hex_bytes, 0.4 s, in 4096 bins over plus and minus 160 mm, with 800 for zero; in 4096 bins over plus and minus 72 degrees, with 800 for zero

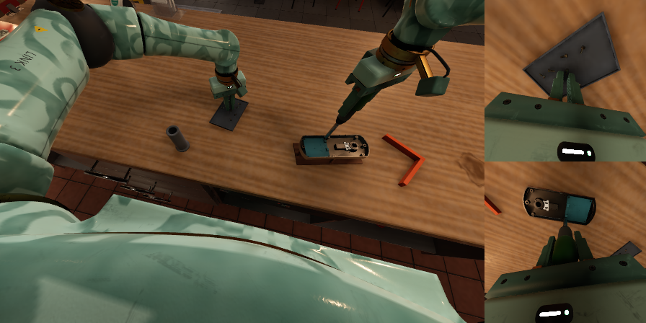R 266 304 282, 0 100 1, -92 0 -39, 35. L -48 474 447, 0 100 0, -94 0 -34, 9. Base. Camera 491, 0 91 41, 100 0 0

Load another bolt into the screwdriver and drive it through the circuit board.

8087FC82C7F9804800C637F880881E800800800FFB800800800
